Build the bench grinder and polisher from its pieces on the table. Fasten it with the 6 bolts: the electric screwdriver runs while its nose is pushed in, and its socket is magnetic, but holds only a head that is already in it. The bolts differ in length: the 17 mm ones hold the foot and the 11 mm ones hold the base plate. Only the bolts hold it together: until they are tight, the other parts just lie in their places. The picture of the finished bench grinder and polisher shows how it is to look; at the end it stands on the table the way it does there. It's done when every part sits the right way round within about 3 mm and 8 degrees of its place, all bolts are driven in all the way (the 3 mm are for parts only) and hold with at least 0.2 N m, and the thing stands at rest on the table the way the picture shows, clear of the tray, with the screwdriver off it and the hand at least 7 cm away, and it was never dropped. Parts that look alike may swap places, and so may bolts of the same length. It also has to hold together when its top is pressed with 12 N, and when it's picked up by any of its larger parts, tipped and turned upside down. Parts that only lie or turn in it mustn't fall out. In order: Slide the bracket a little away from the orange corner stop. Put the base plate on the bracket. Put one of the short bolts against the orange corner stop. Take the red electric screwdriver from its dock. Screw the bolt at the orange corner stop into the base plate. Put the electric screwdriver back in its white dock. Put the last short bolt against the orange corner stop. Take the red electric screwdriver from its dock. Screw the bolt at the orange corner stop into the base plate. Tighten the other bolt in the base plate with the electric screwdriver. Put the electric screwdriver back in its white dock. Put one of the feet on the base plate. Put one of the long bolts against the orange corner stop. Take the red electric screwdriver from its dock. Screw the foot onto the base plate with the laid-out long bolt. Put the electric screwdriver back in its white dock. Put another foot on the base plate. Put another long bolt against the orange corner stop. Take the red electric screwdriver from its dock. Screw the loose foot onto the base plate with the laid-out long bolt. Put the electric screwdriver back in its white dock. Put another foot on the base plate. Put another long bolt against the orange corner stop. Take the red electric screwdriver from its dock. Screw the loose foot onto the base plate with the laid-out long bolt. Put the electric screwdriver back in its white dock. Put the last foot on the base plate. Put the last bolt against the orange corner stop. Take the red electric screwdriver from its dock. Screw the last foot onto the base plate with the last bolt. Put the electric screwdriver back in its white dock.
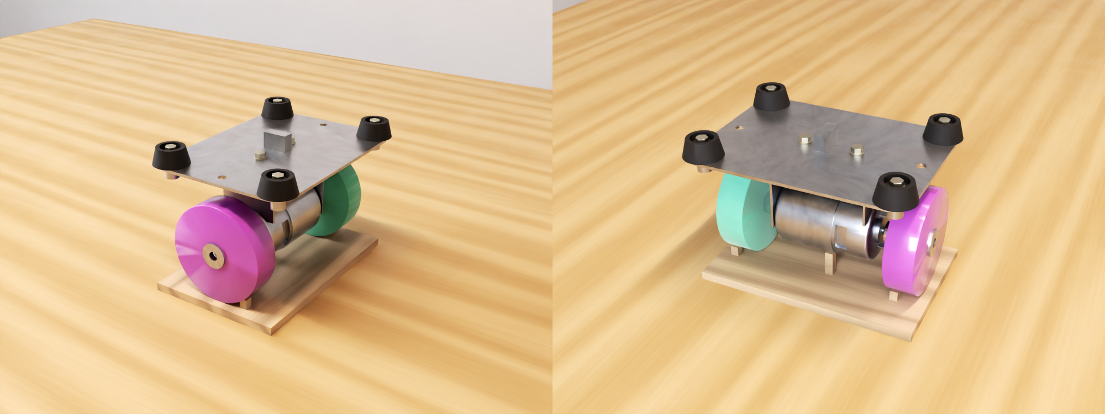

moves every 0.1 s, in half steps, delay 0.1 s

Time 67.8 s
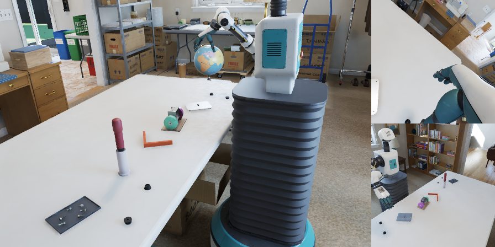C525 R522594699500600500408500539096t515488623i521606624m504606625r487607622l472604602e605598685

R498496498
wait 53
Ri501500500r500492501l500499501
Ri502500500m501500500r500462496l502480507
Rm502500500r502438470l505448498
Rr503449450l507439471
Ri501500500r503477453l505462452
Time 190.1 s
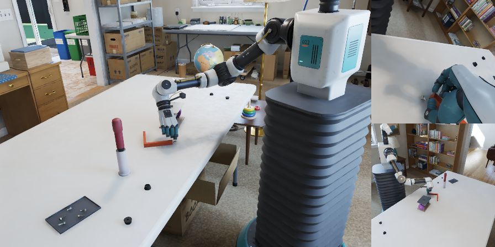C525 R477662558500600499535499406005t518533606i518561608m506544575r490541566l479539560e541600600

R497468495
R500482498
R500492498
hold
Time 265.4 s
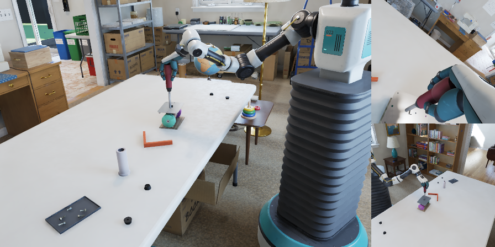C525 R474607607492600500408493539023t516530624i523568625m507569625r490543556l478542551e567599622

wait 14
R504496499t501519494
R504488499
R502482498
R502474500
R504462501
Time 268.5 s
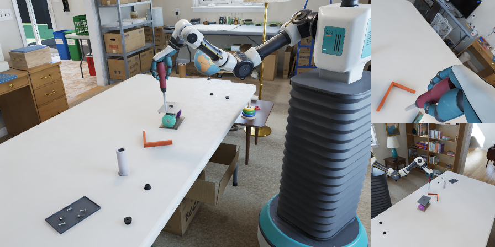C525 R470594568500600495400499492023t515530624i523568625m507569625r490543556l478542551e559588589

R511464398499466506500
R512464411499470506500
R512470429501476506500
R510474449501482504500
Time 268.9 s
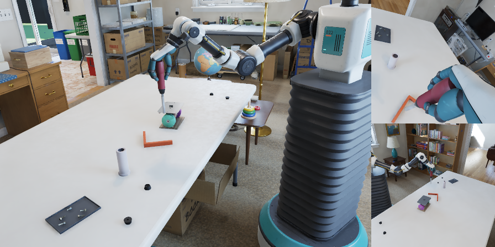C525 R471588548497600495405496470023t515530624i523568625m507569625r490543556l478542551e560582578

R508482469500488502500
hold
R505494497
hold
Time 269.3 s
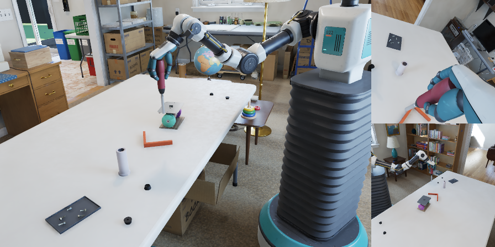C525 R472586542496600495407495463023t515530624i523568625m507569625r490543556l478542551e560581575

hold
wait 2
B501500500
B505501500
B512502500
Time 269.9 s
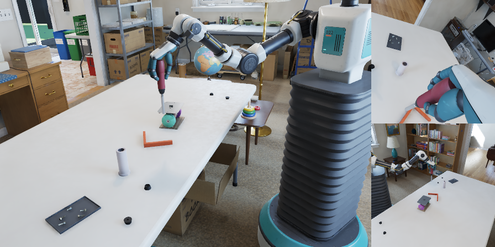C525 R472586542496600495407495463023t515530624i523568625m507569625r490543556l478542551e560581575

B520504500
B526505500
B532506500
B536507499
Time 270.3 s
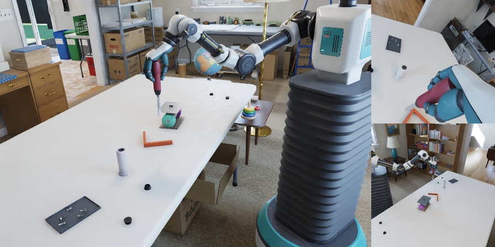C525 R466586535496600495407495463023t515530624i523568625m507569625r490543556l478542551e552580566

B540508499
B543509500
B544509500
B544509500
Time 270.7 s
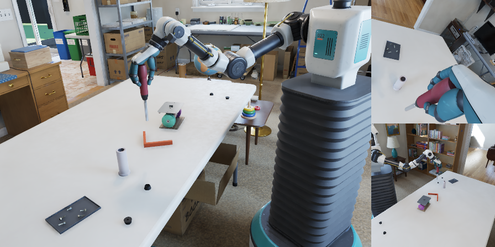C525 R453586522496600495407495463023t515530624i523568625m507569625r490543556l478542551e540580553

B544508500
B541508499
B538508499
B532506500
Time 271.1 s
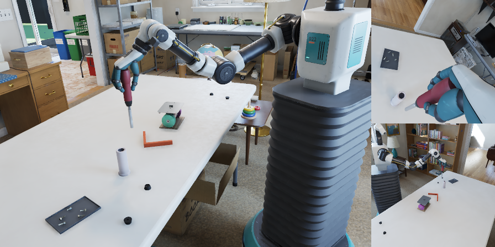C525 R441586508496600495407495463023t515530624i523568625m507569625r490543556l478542551e528581540

R508490502 B528505500
B521504500
B515503500
B508502500
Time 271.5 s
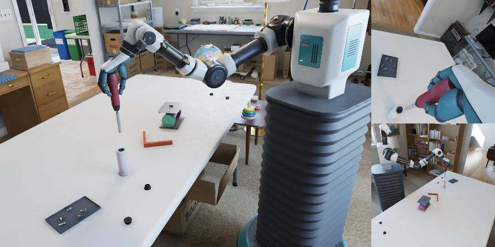C525 R433586500497600495407495463023t515530624i523568625m507569625r490543556l478542551e521581532

hold
hold
hold
hold
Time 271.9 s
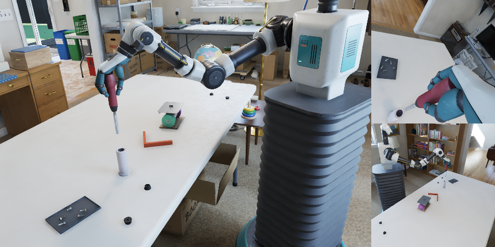C525 R433586499496600495407495463023t515530624i523568625m507569625r490543556l478542551e521581532

hold
hold
hold
hold
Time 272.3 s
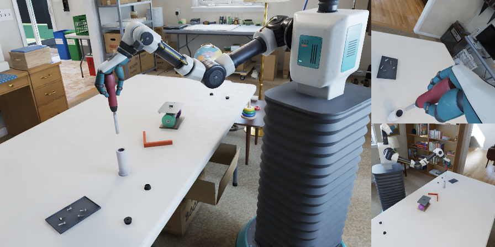C525 R432586499497600495407495463023t515530624i523568625m507569625r490543556l478542551e521581532

hold
hold
hold
hold
R504500499
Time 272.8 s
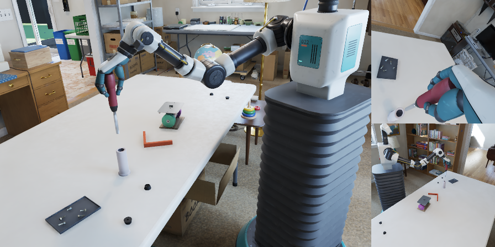C525 R433586499496600495407495463023t515530624i523568625m507569625r490543556l478542551e521581532

R504508499
R506520499
R506528499500500502500
R504532499
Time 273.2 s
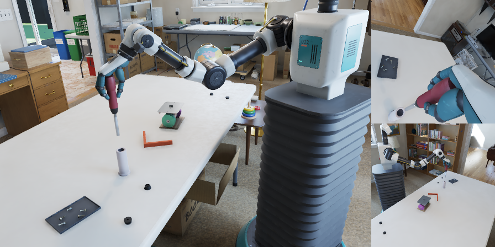C525 R433590499496600495407495463023t515530624i523568625m507569625r490543556l478542551e522584533

R504534499
R504528499
R504522499
R504512499
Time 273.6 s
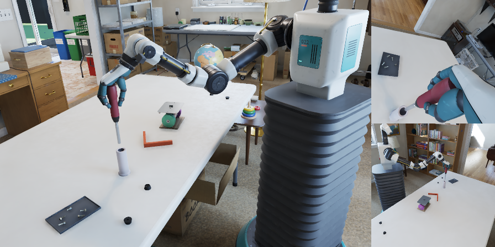C525 R433597499496600495407494463023t515530624i523568625m507569625r490543556l478542551e524588534

R504506499
R504498501
Rm499490497
R504494501
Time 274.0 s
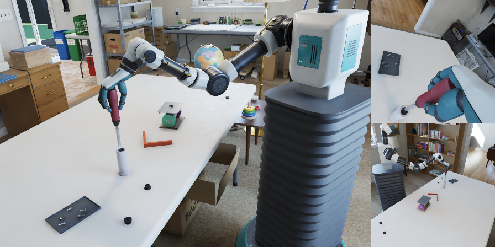C525 R433600499496600495407494463023t515530624i523568625m507569625r490543556l478542551e524589534

hold
Rt501519494
hold
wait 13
Rt500519493
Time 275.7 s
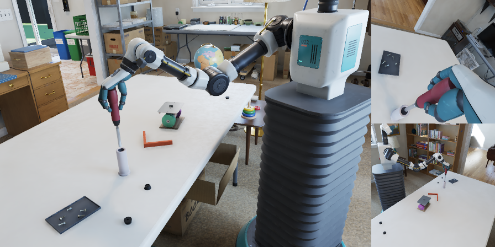C525 R433600499496600495407494463023t516530624i523568625m506569625r490543556l478542551e524589534

hold
Rt500519494
Rm500490496
hold
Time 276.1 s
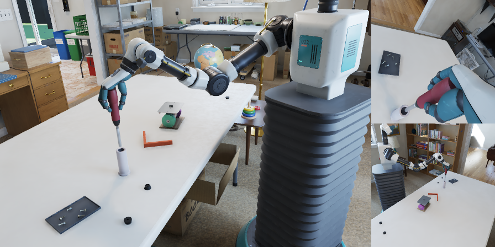C525 R433600499496600495407494463023t515530624i523568625m506569625r490543556l478542551e524589534

hold
Rt501519494
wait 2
R504498499
R504502499502500502500
R504512499
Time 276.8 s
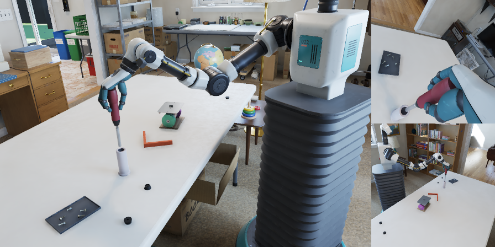C525 R433600499496600495407494463023t515530624i523568625m506569625r490543556l478542551e525590534

R504520499
R504530499
R504536499
R502546498
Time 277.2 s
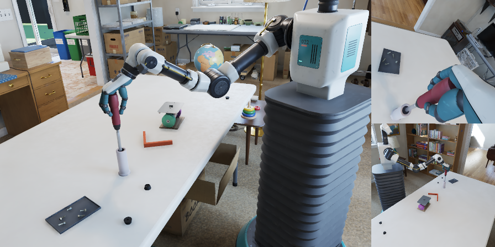C525 R433606499495600496407494463023t515530624i523568625m506569625r490543556l478542551e526593535

R502550500
R504552501
R504550501t502519494
R504538499
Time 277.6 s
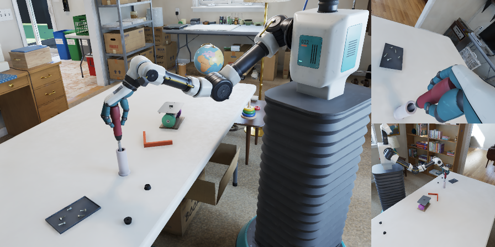C525 R433618499495600496407494463023t515530624i523568625m506569625r490543556l478542551e529597537

R504524499
R504508499
Rt501519494
hold
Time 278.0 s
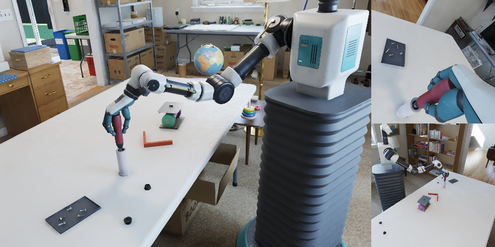C525 R433624498495600496407494463023t515530624i523568625m506569625r490543556l478542551e530599537

hold
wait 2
R502498500
R504502501
R504506501
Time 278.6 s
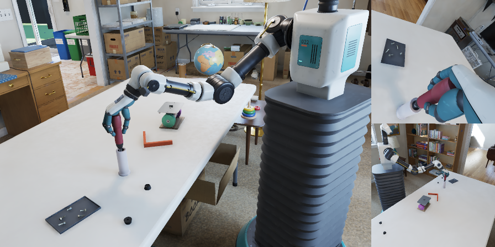C525 R433624498495600496407494463023t515530624i523568625m506569625r490543556l478542551e530599537

R504506499
R502506498
R502506498
R504506501
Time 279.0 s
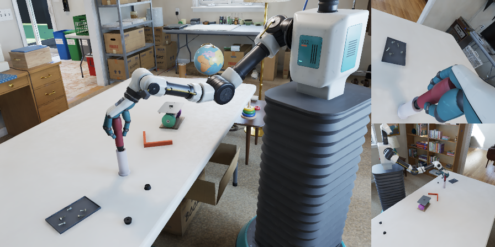C525 R433627498495600496407494463023t515530624i523568625m506569625r490543556l478542551e530599537

R504506501
R504504501
R502504500
R502508500
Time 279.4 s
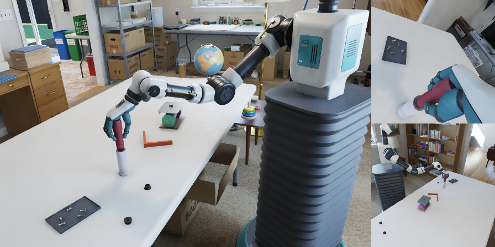C525 R433629498495600496407494463023t515530624i523568625m506569625r490543556l478542551e531600537

R502494500
R504492501
hold
hold
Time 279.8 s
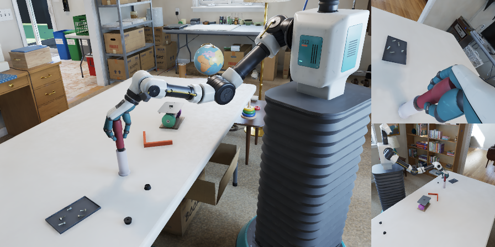C525 R433629498495600496407494463023t515530624i523568625m506569625r490543556l478542551e531600537

hold
hold
hold
R502496500t500512497i499495499m500494498
Rt500502500i500499500m500499500
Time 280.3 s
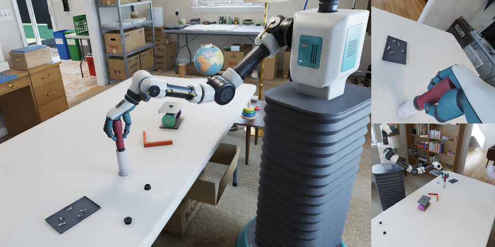C525 R433629498495600496407494463023t515530624i523568625m506569625r490543556l478542551e531600537

Rt500498500i500502500m500502500
Rt500497500i500504500m500504500
Rt500497500
hold
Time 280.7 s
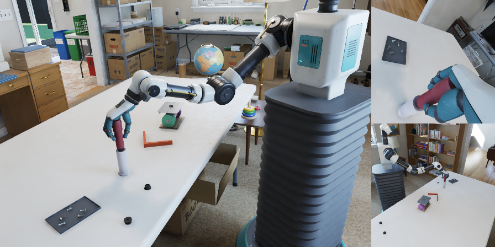C525 R433629499495600496407494463029t515527625i523571625m506572625r490543556l478542551e531600537

Rt500496500i500499500m500499500r500500503l500498502
Ri500499500r500499504l500499503
Rt500489500i500507500m501506500r500498507l501498506
Rt500484500i500515500m501514500
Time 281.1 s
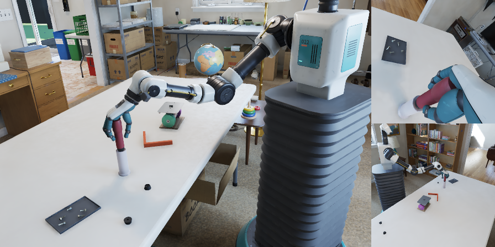C525 R433629499495600496407494463037t515521625i523573625m506573625r490541561l478540555e531600537

Rr500501503l500500503
Rr500500502l500500502
hold
Rm500501500
Rt500499500r500499501l500500501
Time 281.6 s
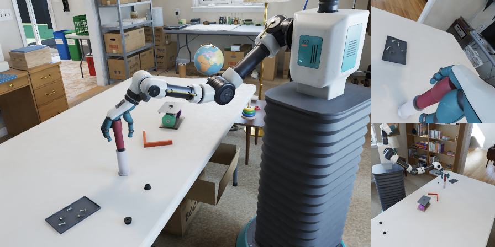C525 R433629499495600496407494463064t515507625i523586625m507586625r490540565l479539559e531600537

R502496498
R502494498r500500501
R502490498
R504478499
R504458499
R502436500
